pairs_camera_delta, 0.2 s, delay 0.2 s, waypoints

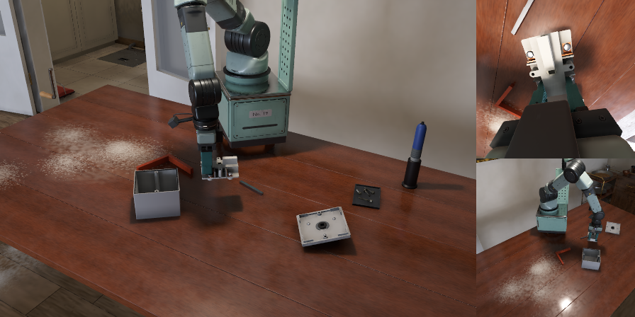R -89 19 1381, -1 87 50, 11 50 -86, 39. Camera 820, 1 -87 -49

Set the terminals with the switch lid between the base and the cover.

position x=+40 y=+31 z=-24 rotation rx=-0.4 ry=-10.4 rz=-6.0 grip=-10
